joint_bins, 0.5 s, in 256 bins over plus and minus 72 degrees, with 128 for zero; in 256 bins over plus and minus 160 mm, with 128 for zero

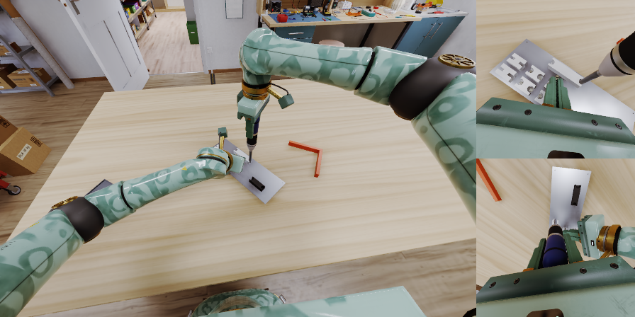R joints 104 22 -91 82 127 -110 38, 562 -99 173, 1 0 -100, -84 55 -1, 33. L joints 62 15 -76 94 39 -74 -107, 571 -43 35, 63 -33 -70, -47 -88 0, 2. Torso joints 251. Base. Camera 178 -9 520, 62 -8 -78, -12 -99 0

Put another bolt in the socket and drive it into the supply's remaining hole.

128 128 128 128 128 128 128 53 128 128 128 128 128 128 128 0 128 128 128 128
